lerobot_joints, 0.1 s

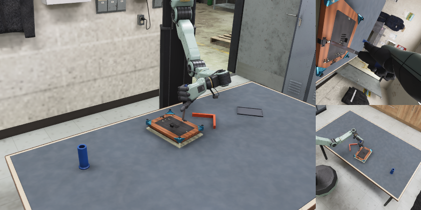R joints -14 42 65 -78 -97 -9, 705 -97 191, -46 -85 -25, 89 -46 -6, 0, tips 79 116 94, 28 40 92, 7 36 75, -15 36 68. Torso joints 537. Base. Camera 2132 -265 836, -90 5 -44, 5 100 1
{"j1.pos": -13.6, "j2.pos": 42.0, "j3.pos": 64.6, "j4.pos": -77.6, "j5.pos": -97.3, "j6.pos": -9.4, "grip.pos": 0, "thumb_x.pos": 79.3, "thumb_y.pos": 115.5, "thumb_z.pos": 94.1, "index_x.pos": 27.9, "index_y.pos": 40.4, "index_z.pos": 92.4, "middle_x.pos": 7.1, "middle_y.pos": 36.3, "middle_z.pos": 74.6, "ring_x.pos": -15.0, "ring_y.pos": 36.3, "ring_z.pos": 68.0, "t1.pos": 536.6, "forward.pos": 0.0, "left.pos": 0.0, "turn_left.pos": 0.0}

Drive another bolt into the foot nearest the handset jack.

{"j1.pos": -13.6, "j2.pos": 41.9, "j3.pos": 64.9, "j4.pos": -77.4, "j5.pos": -97.4, "j6.pos": -9.4, "grip.pos": 0, "thumb_x.pos": 79.0, "thumb_y.pos": 114.5, "thumb_z.pos": 95.8, "index_x.pos": 28.6, "index_y.pos": 42.0, "index_z.pos": 83.0, "middle_x.pos": 6.9, "middle_y.pos": 40.6, "middle_z.pos": 69.3, "ring_x.pos": -15.7, "ring_y.pos": 40.3, "ring_z.pos": 63.1, "t1.pos": 536.7, "forward.pos": -0.2, "left.pos": 0.0, "turn_left.pos": 0.0}
